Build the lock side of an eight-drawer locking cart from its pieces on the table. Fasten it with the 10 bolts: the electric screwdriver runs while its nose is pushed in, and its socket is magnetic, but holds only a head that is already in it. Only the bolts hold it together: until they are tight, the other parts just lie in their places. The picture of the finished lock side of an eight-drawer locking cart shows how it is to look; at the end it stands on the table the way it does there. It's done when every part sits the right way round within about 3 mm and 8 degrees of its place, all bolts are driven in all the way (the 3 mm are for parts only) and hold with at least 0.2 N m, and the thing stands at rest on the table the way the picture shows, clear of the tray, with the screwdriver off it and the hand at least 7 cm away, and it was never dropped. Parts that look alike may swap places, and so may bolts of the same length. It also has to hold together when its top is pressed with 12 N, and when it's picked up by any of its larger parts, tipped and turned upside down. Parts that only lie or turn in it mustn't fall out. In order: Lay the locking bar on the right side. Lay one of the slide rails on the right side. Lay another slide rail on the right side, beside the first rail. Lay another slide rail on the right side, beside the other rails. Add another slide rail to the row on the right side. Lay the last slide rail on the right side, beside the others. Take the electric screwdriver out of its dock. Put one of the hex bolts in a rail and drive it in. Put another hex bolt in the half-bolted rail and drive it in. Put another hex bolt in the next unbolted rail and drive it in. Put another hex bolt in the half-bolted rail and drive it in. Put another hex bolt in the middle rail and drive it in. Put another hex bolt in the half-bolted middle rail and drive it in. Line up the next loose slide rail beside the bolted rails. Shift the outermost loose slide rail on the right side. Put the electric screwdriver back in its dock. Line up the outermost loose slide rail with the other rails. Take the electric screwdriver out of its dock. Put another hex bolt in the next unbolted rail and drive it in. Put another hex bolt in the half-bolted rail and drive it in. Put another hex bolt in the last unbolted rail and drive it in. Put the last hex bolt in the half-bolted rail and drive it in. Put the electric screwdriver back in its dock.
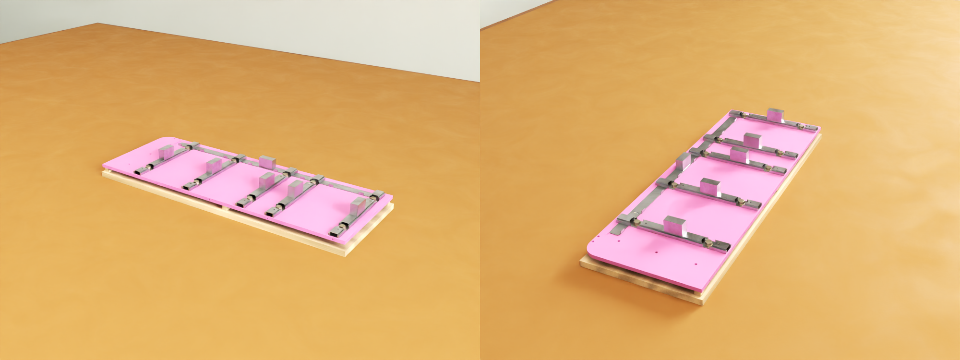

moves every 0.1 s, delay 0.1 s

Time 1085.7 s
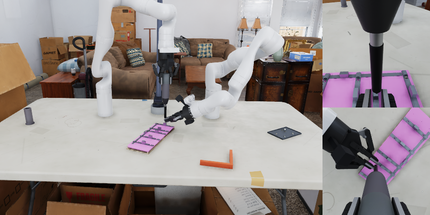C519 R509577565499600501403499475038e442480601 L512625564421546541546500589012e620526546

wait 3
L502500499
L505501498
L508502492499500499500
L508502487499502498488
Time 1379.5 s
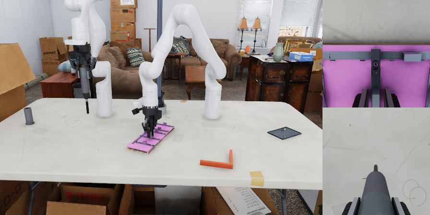C519 R412568557499600501401499516038e415470633 L490638545500600500542500591019e530499579

L500485501
L498475497500500500503
L497471491
L494472482
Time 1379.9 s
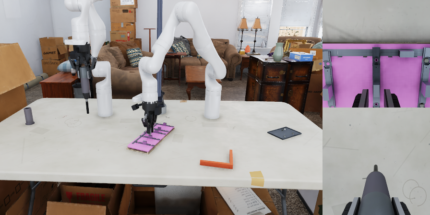C519 R412568557499600501401499516038e415470633 L490631544500600500542500591019e532496581

L491480474e501504494
L490491470501500500500
L490501470
L491510477
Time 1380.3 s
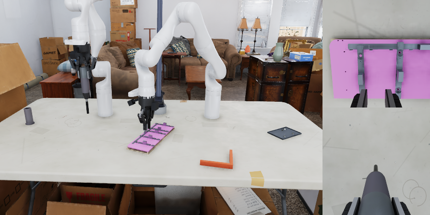C519 R412568557499600501401499516038e415470633 L486624532500600500541500591022e532499577

L494518489500501500500
L498518496
L500510499
L500502500
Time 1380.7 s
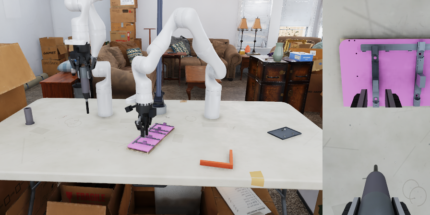C519 R412568557499600501401499516038e415470633 L484630529500600500542500591022e530503573

hold
hold
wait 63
L500501500
L500509500500499500500
